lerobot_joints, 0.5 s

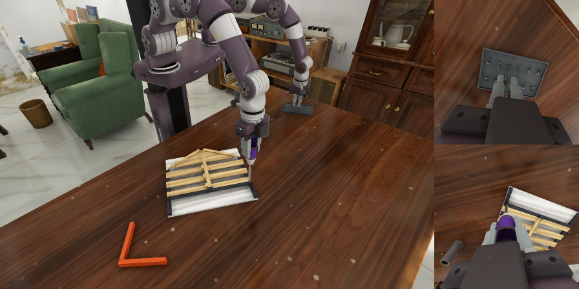R joints 16 43 24 71 0 41 -1, 520 -323 938, 1 0 -100, -28 -96 0, 35. L joints 8 62 23 69 -22 28 116, 499 286 801, -3 16 -99, 97 24 1, 14. Torso joints 776. Base. Camera 753 -846 1423, -44 64 -63, 84 53 -5
{"right_j1.pos": 16.5, "right_j2.pos": 43.4, "right_j3.pos": 24.1, "right_j4.pos": 71.1, "right_j5.pos": 0.2, "right_j6.pos": 40.8, "right_j7.pos": -0.5, "right_grip.pos": 37, "left_j1.pos": 7.7, "left_j2.pos": 62.0, "left_j3.pos": 23.2, "left_j4.pos": 69.3, "left_j5.pos": -21.7, "left_j6.pos": 28.1, "left_j7.pos": 115.5, "left_grip.pos": 15, "t1.pos": 776.0, "forward.pos": 0.0, "left.pos": 0.0, "turn_left.pos": 0.0}

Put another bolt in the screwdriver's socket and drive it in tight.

{"right_j1.pos": 16.5, "right_j2.pos": 43.8, "right_j3.pos": 24.2, "right_j4.pos": 70.9, "right_j5.pos": 0.2, "right_j6.pos": 40.4, "right_j7.pos": -0.6, "right_grip.pos": 0, "left_j1.pos": 7.7, "left_j2.pos": 62.0, "left_j3.pos": 23.2, "left_j4.pos": 69.3, "left_j5.pos": -21.8, "left_j6.pos": 28.1, "left_j7.pos": 115.6, "left_grip.pos": 15, "t1.pos": 776.1, "forward.pos": 0.0, "left.pos": 0.0, "turn_left.pos": 0.0}
